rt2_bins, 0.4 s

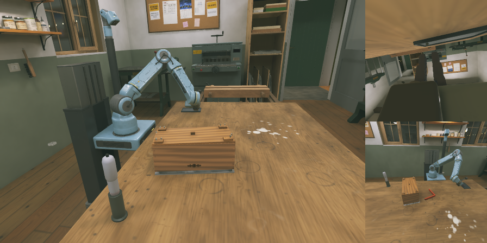R 471 338 40, 2 81 -59, -100 3 0, 11. Base. Camera 661 -1092 479, -20 91 -35, 98 19 -5

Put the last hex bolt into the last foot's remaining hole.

0 130 142 122 128 128 110 216 128 128 128
